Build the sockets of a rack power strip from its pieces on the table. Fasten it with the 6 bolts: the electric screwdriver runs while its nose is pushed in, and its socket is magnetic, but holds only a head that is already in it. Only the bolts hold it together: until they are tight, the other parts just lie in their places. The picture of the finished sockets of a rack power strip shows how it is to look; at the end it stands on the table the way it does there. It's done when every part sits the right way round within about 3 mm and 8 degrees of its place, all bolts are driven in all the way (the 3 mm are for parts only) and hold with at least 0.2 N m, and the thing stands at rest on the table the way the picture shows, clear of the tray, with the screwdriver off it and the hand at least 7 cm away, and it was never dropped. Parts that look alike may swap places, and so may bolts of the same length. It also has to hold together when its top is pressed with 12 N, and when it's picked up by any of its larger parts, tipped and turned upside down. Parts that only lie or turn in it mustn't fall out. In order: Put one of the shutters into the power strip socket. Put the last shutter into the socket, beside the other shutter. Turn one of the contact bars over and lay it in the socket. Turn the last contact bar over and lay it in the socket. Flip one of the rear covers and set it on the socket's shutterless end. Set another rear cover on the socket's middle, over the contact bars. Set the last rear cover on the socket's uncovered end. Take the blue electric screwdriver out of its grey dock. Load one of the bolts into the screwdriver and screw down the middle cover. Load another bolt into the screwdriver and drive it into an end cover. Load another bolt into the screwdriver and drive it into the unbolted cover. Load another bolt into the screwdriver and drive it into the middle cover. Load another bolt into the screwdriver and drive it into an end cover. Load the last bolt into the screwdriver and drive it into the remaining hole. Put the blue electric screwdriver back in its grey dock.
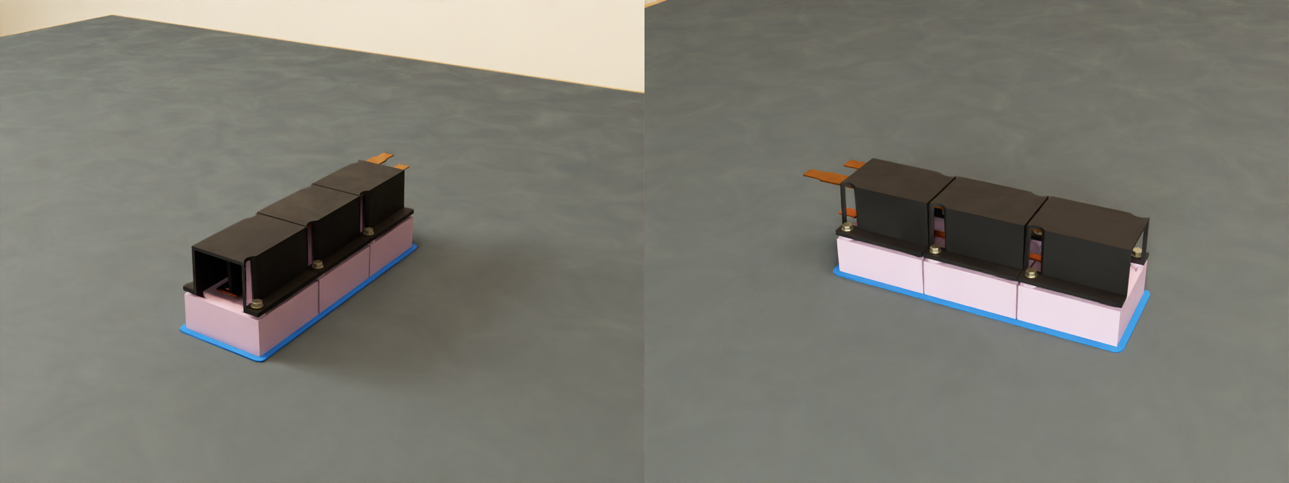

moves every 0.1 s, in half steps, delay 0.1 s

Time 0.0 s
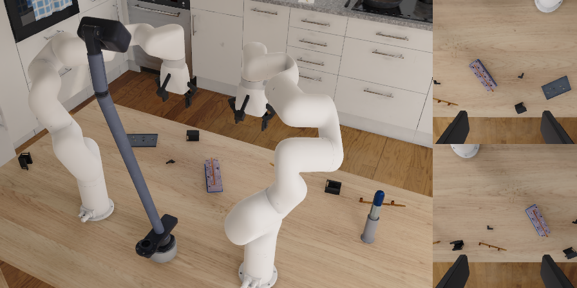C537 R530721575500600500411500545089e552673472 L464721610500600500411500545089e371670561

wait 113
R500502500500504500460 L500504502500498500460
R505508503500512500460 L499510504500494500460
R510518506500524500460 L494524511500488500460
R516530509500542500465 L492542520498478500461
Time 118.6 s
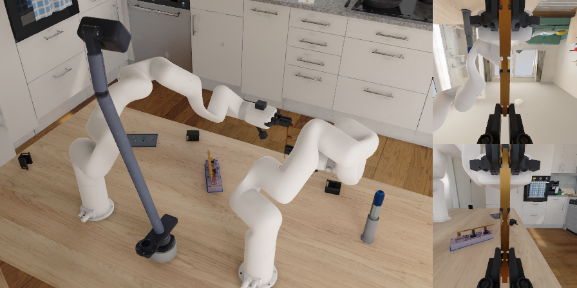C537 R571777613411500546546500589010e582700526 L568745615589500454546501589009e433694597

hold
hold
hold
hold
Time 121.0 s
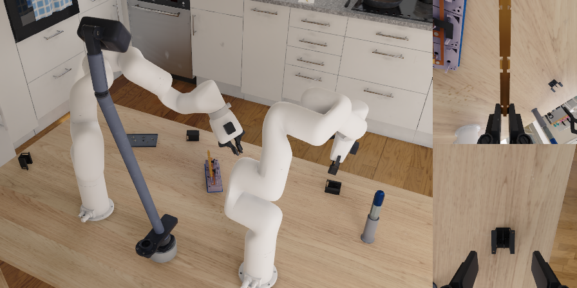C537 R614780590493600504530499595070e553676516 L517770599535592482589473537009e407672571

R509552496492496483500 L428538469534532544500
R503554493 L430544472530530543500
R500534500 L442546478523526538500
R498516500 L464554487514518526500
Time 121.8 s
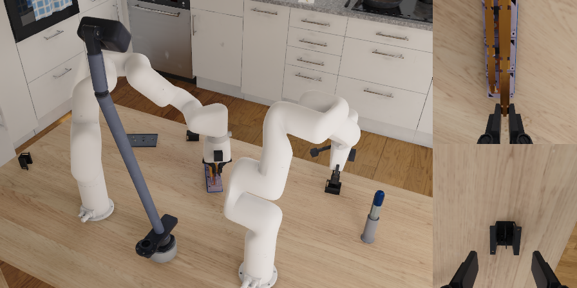C537 R615790590500600500528500596070e554678519 L501788592500600500600500510009e412673570

hold
hold
hold
hold
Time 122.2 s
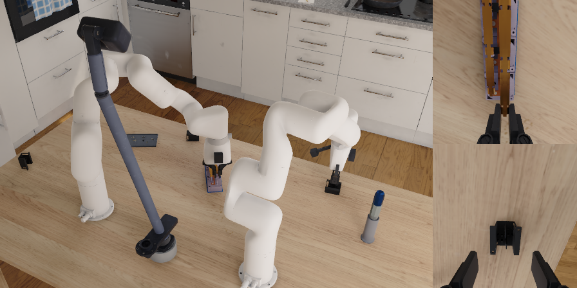C537 R615790590500600500528500596070e554678519 L501789592500600500600500510009e413673570

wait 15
L500502500
L500508500
L500516500
L502524498500502498500
L502526498
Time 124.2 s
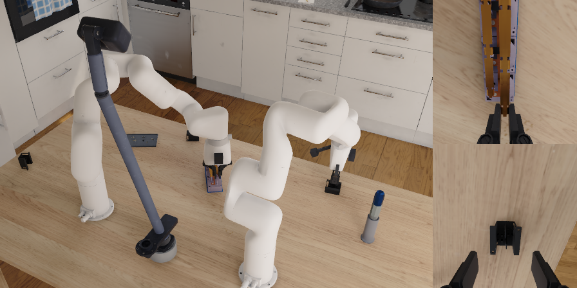C537 R615790590500600500528500596070e554678519 L501791592500600500600500510009e415674571

L500522498
L502512500
hold
L500504498502500500500
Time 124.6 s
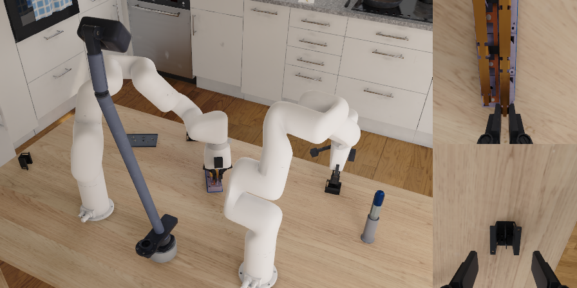C537 R615790590500600500528500596070e554678519 L501795592500600500600500509009e417675571

hold
hold
hold
hold
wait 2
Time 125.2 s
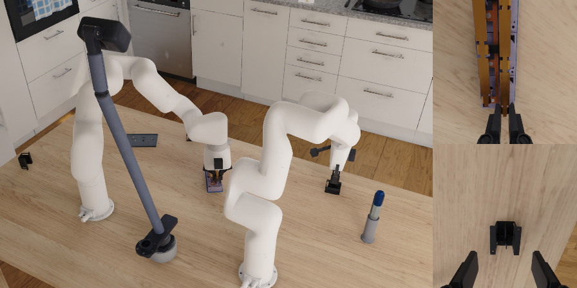C537 R615790590500600500528500596070e554678519 L501795591501600501600499509009e416675571

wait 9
L500500500500500500515
L500500500500500500505
hold
hold
hold
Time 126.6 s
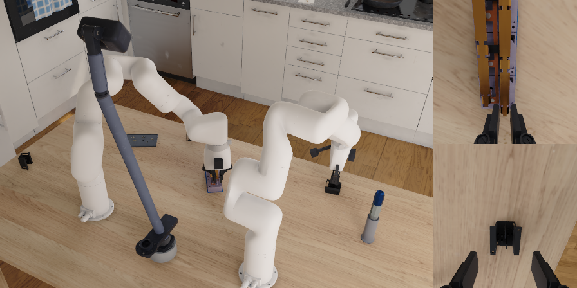C537 R615790590500600500528500596070e554678519 L501795591501600501600499509015e416675571

L500494500
L498486500
L498478509
L496476519500500500525
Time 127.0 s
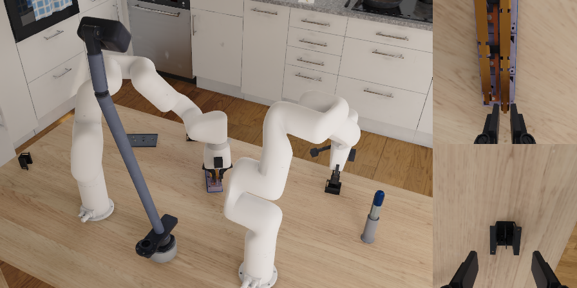C537 R615790590500600500528500596070e554678519 L501793592501600501600499509015e415674571

L493482541
L486490558
L483500573
L489500570
